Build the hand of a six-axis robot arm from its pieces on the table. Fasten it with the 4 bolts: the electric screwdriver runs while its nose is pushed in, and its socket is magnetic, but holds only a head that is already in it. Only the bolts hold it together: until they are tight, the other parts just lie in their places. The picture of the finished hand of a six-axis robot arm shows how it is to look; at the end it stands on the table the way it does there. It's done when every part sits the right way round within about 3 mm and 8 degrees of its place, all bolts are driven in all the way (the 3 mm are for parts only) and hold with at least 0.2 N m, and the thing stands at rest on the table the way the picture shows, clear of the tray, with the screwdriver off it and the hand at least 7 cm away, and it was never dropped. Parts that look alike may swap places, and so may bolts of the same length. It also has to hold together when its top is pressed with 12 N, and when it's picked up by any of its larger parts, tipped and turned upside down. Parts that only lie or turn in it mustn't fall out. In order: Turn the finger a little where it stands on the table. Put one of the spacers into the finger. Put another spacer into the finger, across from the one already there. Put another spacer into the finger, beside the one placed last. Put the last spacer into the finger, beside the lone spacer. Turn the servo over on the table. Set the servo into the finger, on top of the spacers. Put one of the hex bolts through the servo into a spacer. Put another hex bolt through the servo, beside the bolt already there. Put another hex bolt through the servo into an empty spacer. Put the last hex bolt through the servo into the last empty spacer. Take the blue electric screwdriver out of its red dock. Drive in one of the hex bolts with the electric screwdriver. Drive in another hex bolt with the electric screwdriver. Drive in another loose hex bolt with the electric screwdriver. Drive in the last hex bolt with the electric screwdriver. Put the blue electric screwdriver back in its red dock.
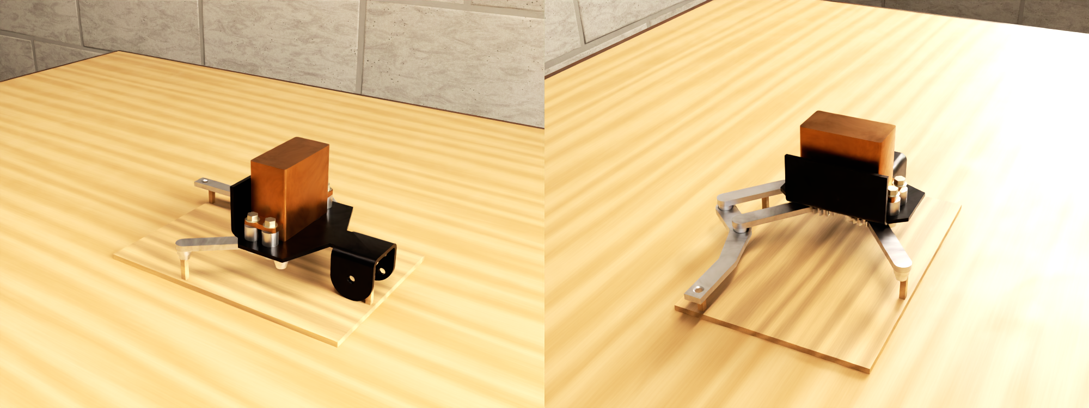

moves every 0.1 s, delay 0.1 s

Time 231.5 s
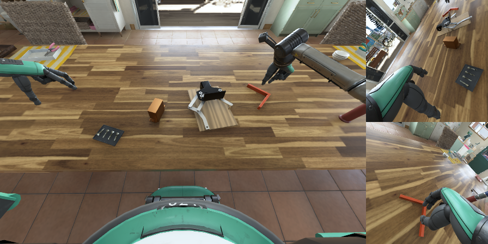C556 R600595371491600503585506552023t514528624i523566625m506566625r490540566l478539559e609547274 L386577333499600500429499430096t515511623i524395625m507396626r490459566l479461559e371528236 E499549

R444508506505501525500
R435505505505502529500e495505503
R427502503504503533500
R420496500503504538500e494509503
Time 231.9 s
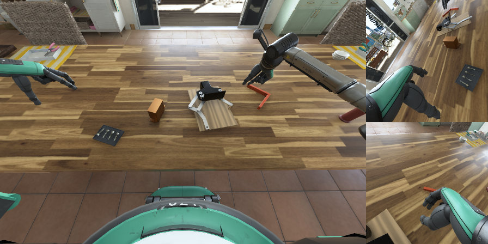C556 R577599374459591511580530552023t514528624i523566625m506566625r490540566l478539559e608550275 L386577333499600500429499430096t515511623i524395625m507396626r490459566l479461559e371528236 E499549

R415489497500506542500
R412480493497508546500e492512502
R413470490493510549500e492513502
R417460488488512552500e492513501
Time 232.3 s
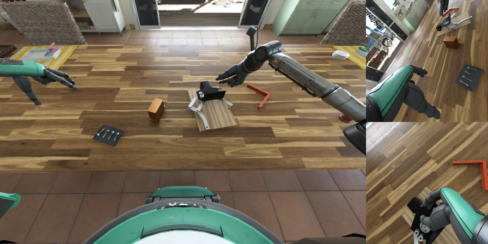C556 R541594374418555517556568547023t514528624i523566625m506566625r490540566l478539559e604554276 L386577333499600500429499430096t515511623i524395625m507396626r490459566l479461559e371528236 E499549

R424453486483513555500e490516501
R433445487478513557500e489517499
R445442488471513559500e489518498
R458440490465513559500
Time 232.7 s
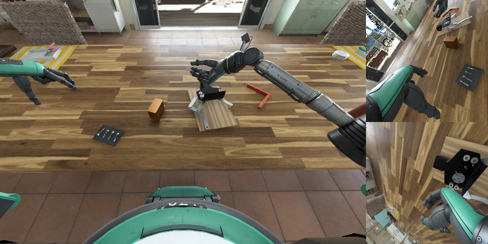C556 R509573370405490530497597524023t514528624i523566625m506566625r490540566l478539559e600560277 L386577333499600500429499430096t515511623i524395625m507396626r490459566l479461559e371528236 E499549

R470443494460512559500e488520497
R482449498455510559500
R492458502451508558500e486520495
R498469504447505557500
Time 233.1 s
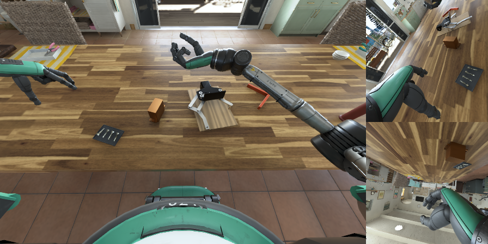C556 R497548369442449563425565484023t514528624i523566625m506566625r490540566l478539559e596567276 L386577333499600500429499430096t515511623i524395625m507396626r490459566l479461559e371528236 E499549

R497482509443503556500
R485496515439502553500
R466507519438501546500
R453516516439502539500
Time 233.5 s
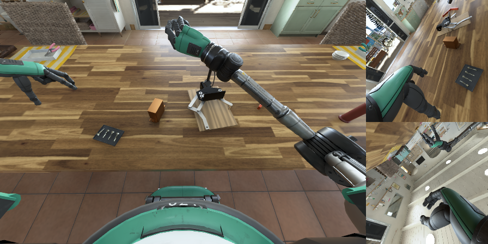C556 R496542374477483596407473473023t514528624i523566625m506566625r490540566l478539559e589573277 L386577333499600500429499430096t515511623i524395625m507396626r490459566l479461559e370528236 E499549

R447523507441503532500e466481531
R447529497443505527500e467476529
R451531488445509522500e468472527
R457532481448512517500e469470524
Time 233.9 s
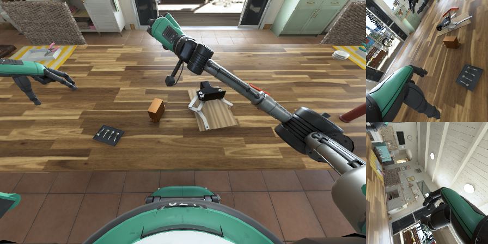C556 R476553377473549583434428521023t514528624i523566625m506566625r490540566l478539559e576566289 L386577333499600500429499430096t515511623i524395625m507396626r490459566l479461559e371528236 E499549

R465532475453515512500e471469521
R473531472458519507500e472468517
R482529471463521503500e473468514
R490525471468523500500e474469511
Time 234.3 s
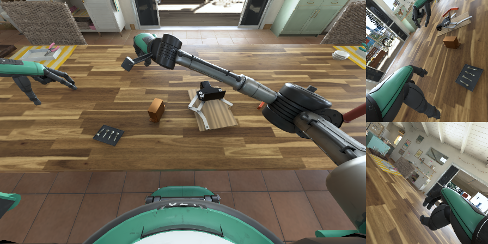C556 R461568367472586542458450575023t514528624i523566625m506566625r490540566l478539559e564554297 L386577333499600500429499430096t515511623i524395625m507396626r490459566l479461559e371528236 E499549

R498522472473524497500e476471509
R504517475478525495500e477472506 L500500500
R508514478483524494500e479475504
R511509480487523493500e481477503
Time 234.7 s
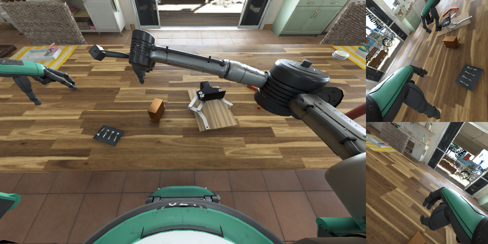C556 R460578354482597513488484598023t514528624i523566625m506566625r490540566l478539559e554543301 L386577333499600500429499430096t515511623i524395625m507396626r490459566l479461559e371528236 E499549

R513507482490521492500e483480502
R513504486493519492500e485482501
R512502489496516493500e487484499
R510500491497513494500
